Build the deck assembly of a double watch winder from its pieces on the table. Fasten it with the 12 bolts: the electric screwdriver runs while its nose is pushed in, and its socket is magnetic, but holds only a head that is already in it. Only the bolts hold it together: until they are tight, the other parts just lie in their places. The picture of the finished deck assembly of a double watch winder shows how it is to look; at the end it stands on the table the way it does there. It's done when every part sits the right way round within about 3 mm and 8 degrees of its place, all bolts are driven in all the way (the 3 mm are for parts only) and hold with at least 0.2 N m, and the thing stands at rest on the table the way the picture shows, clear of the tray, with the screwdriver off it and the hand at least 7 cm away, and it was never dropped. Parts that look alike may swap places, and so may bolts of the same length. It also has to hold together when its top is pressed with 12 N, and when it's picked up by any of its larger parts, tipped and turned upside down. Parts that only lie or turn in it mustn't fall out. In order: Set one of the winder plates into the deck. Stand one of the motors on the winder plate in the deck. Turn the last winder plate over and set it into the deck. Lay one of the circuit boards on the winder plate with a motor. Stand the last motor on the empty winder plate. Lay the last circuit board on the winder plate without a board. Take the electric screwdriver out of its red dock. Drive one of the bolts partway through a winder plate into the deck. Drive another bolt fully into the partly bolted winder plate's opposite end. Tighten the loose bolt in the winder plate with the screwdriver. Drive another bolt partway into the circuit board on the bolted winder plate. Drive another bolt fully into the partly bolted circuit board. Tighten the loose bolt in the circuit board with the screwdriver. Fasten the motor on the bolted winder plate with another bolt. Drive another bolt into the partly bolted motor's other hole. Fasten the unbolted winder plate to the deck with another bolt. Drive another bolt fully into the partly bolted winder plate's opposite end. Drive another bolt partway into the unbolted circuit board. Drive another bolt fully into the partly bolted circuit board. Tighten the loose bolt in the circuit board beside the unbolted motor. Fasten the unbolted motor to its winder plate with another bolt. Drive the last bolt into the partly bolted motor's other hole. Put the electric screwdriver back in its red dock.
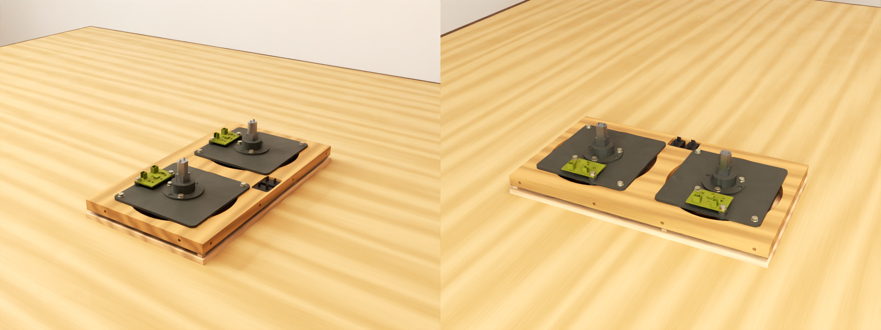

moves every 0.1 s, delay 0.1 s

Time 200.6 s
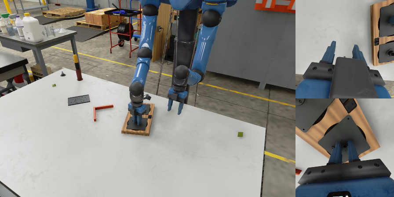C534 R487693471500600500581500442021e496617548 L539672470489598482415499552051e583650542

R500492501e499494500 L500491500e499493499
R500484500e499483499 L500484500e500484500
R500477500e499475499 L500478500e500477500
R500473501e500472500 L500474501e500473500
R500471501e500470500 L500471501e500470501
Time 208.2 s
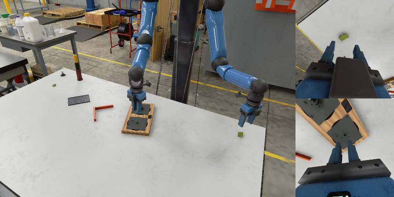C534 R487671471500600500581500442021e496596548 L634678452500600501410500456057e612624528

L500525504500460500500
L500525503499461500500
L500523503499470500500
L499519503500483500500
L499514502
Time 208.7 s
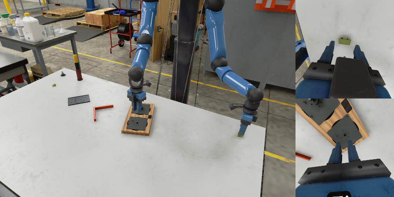C534 R487671471500600500581500442021e496596549 L634691454499600501455500411059e612625530

L500506500500499500500
L500501500500500500505
hold
hold
hold
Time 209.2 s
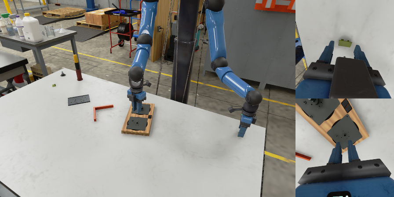C534 R487671471500600500581500442021e496596549 L634694454499600501457500410064e612624530

L500499500500500500497
hold
hold
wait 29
L500501500500500500494
L500504500
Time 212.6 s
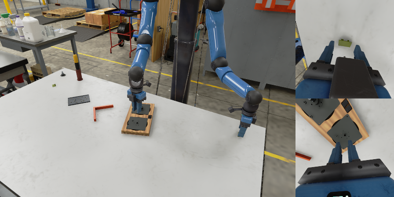C534 R487671471500600500581500442021e496596548 L634694454499600501457501410061e612624529

L500506500
L500506500499500500504
L500506500499500500514
L500505500
L501503499
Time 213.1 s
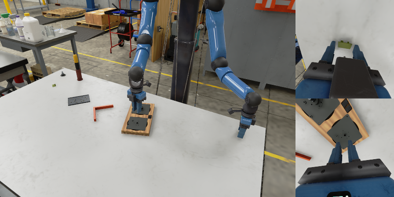C534 R487671471500600500581500442021e496596548 L634697454499600500457500410054e612624529

L501502500500500500494
L500502500500500500493
hold
hold
hold
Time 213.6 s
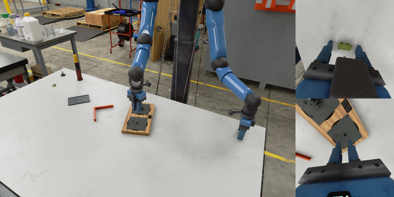C534 R487671471500600500581500442021e496596549 L634699454499600500457500410060e612624529

L500499500500500500493
L500500500500500500493
hold
hold
L500499501500500500493
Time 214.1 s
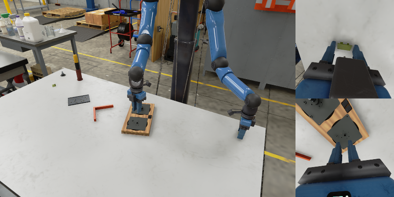C534 R487671471500600500581500442021e496596548 L634699453499600500457500410055e612624529

L500499501500500500493
hold
hold
L500500500500500500493
L500500500500500500493
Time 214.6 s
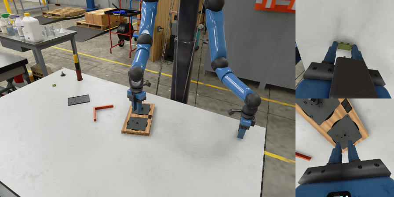C534 R487671471500600500581500442021e496596548 L634699454499600500457500410045e612624529

L500499500500500500493
hold
L500500500500500500493
hold
hold
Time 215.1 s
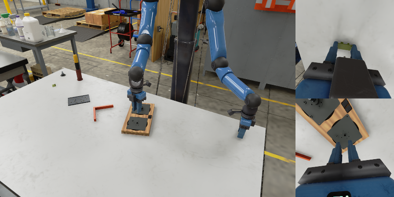C534 R487671471500600500581500442021e496596548 L634699454499600500457500410041e612624529

L500500500500500500504
hold
hold
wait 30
L500495500
L500484500
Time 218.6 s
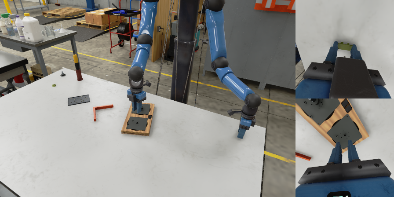C534 R487671471500600500581500442021e496596548 L634698454499600501457500410040e612624529

L494475503500499502500
L483470510500497507500
L470473518500494513500
L459481525499492517500
L453488528500491519500
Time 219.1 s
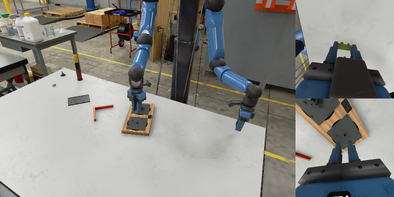C534 R487671471500600500581500442021e496596548 L625685459486599499464494407040e609629538

L451491528502491521500
R501499505500502497500 L451492527503490521500
R504499515501507491500 L451492527505490521500
R506499525502512485500 L451490528507491521500
R507497531503516481500 L452488528509490520500
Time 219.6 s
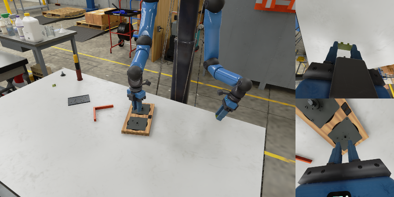C534 R488670475509600501576494436021e494604555 L598680474451587498485489402040e604633553

R507495534504518478500 L452488529511490520500
R508495535503517477500 L452488530513491520500
R509495534503517477500 L453488530515492520500
R509494533503517476500 L454487530517492520500
R508494532502516476500 L455487530519492519500
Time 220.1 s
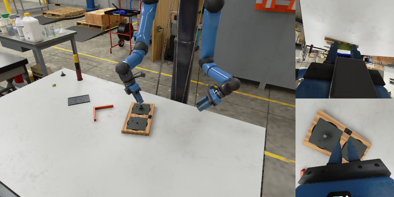C534 R492667493548588497544472415021e488619573 L572673490423564505502511401040e600635566

R507494533501515476500 L455488530520492518500
R506494533501514476500 L455488529521493517500
R506493532500513476500 L455487528522494516500
R506493532499513476500 L455487527524495516500
R506494533499513477500 L454487527526495515500
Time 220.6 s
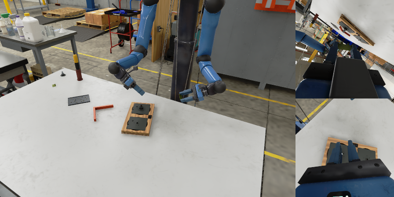C534 R495664509576562482509463408021e488627590 L550667504408537513506545411040e599635576

R505493533498512477500 L455487527527496514500
R504492532496511476500 L456488527527497514500
R503492532495510476500 L458488527528498513500
R504492532495510477500 L459489527528499512500
R509492525495509480500 L465490523524499510500
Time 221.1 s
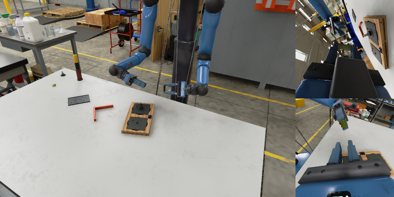C534 R498660529589519459468462413021e498634614 L523659520402501517492586449040e604634582

R518494512496506485500 L474493517519499508500
R522496500498503491500 L485496510512499505500
R522498493499501496500 L494499504
R516499492 L499500501502500500500
R507500496
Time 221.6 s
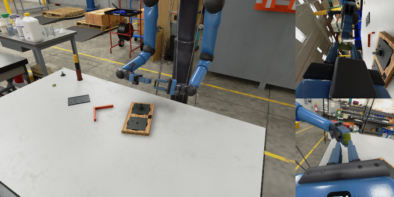C534 R508657532587500451454466418021e504635621 L513656526402487515483594470040e606634582

hold
L499500500
hold
L500500500
hold
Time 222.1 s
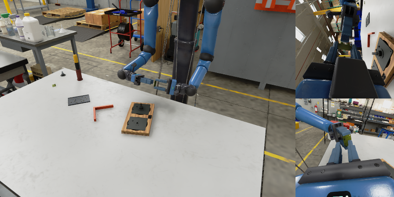C534 R508657532587500451454466418021e504635621 L513656526402487515483594471040e606634582

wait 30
R500500500500500500497
R503500498501500500507
R508500496501500500505
R509500496501499500500
R508500496
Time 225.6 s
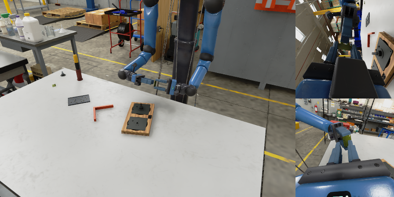C534 R510657531587500451454467418021e504635621 L513657526402487515483594471040e606634582

R506500496
R505500497501500500500
R505499498
R504499498
R503500499
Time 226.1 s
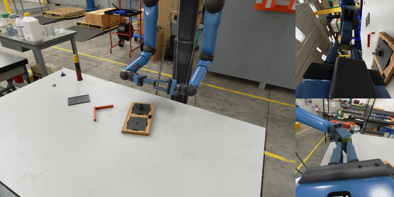C534 R514657529588501452455468417016e504635621 L513657526402487515483594471040e606634582

hold
R501500500
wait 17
R499501501
R498501501500500500494
hold
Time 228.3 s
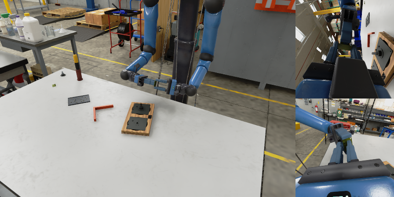C534 R514657529588501452455468417016e504635621 L513657526402487515483594471040e606634582

R499499500500500500494
hold
R500500500500500500497
hold
R500500501500500500497
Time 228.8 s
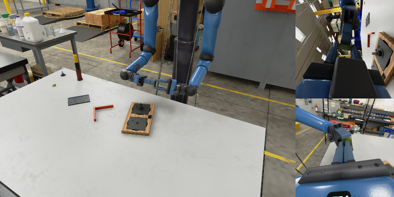C534 R514657529588501452455468417006e504635621 L513657527402487515483594471040e606634582

hold
hold
R500500500500500500504
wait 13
L500500500500500500514
L500500500500500500512
hold
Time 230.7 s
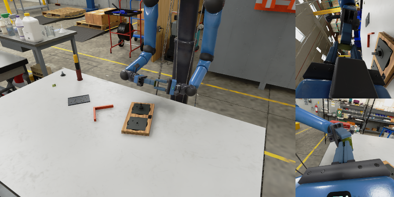C534 R514657529588501452455468417005e504635621 L513657526402487515483594471045e606634582

hold
hold
hold
hold
L507500499
L516501498
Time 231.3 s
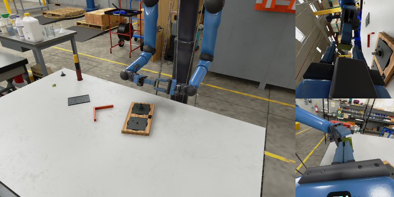C534 R514657529588501452455468417005e504635621 L513657526402487515483594471052e606634583

L522502497
L525504497
L522503497
L516502498
L509501499
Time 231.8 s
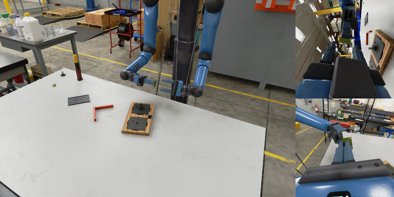C534 R514657529588501452455468417005e504635621 L524658525402487515483594471052e605633586

hold
hold
hold
hold
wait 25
R500500500499499502500 L501500500497500500500
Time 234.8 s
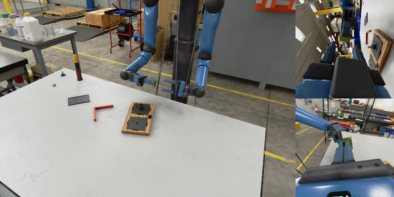C534 R514657529588501452455468417005e504635621 L526658525402487515483594471052e604633586

R497503498498496508500 L503501500489503499500
R493507495496494514500 L505502499481506497500
R490510492495492520500 L507504498474509495500
R488511491494489524500 L509505498469511495500
R486511491493488525500 L510505498468511495500
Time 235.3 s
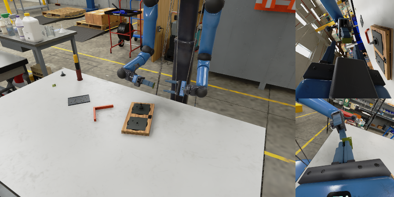C534 R509662526590524463478451416005e500634614 L530660524404502530482577439052e602634581

R486511492493488524500 L510505498468512495500
R487511493493487524500 L511505499468513496500
R486511492493486524500 L511505498469514497500
R486511492494486523500 L511505497470515497500
R486511492494485523500 L512505497470516497500
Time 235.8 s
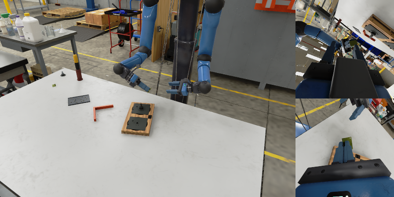C534 R502667522580556478520440423005e495633605 L535663523413528542469536412052e601635577

R485510491494485523500 L512505497470517497500
R483509490495484523500 L512505496471518496500
R483509490495483522500 L512504496472520496500
R483510491495483522500 L512504496473521497500
R482511491496483522500 L512505496473521497500
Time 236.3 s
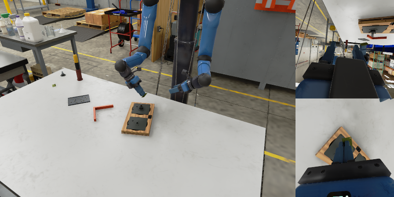C534 R493674516551586492570453445005e493630594 L542666521434560544436486424052e600635572

R482509490497483522500 L513505495474521496500
R482508490498483522500 L513505495475522496500
R482508490498483521500 L513504494476523495500
R483508491499483520500 L513504494477523494500
R484508491499485519500 L514504493477523494500
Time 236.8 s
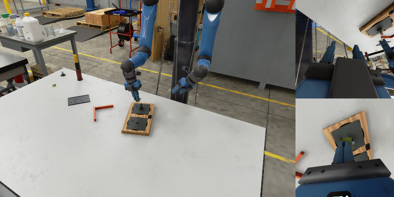C534 R483679511518598499594482472005e495628589 L549668518455582534413467465052e600635572

R488513493500489513500 L514504493479525493500
R493518496500494508500 L514503493481526491500
R496519498 L514503493482526490500
R499516500 L514502493483525490500
R500509501 L514502492485524489500
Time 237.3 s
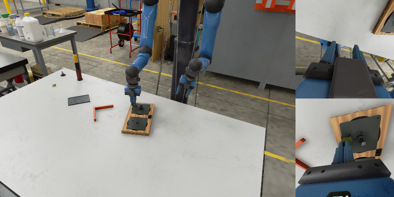C534 R478687508500600501599500486005e497627586 L557670514481597515405478522052e601635574

L513502492486522489500
L509501494489517492500
R501499500500499500500 L506500497493511495500
L503500499497505497500
R500500500500500500500
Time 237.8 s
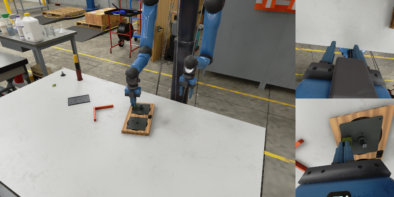C534 R479688508500600500599500487005e497627586 L562671511498600498415500553052e604634577

hold
L500500500
hold
L500500500
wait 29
R500501500
R500504500
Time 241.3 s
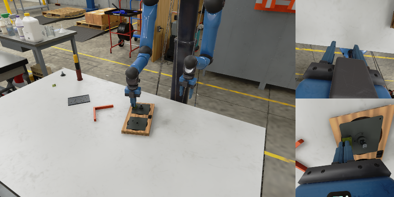C534 R479688508500600500599500486005e497627586 L562671511499600499415500553052e604634577

R500504500
R500503500
R500502500
R500502500
hold
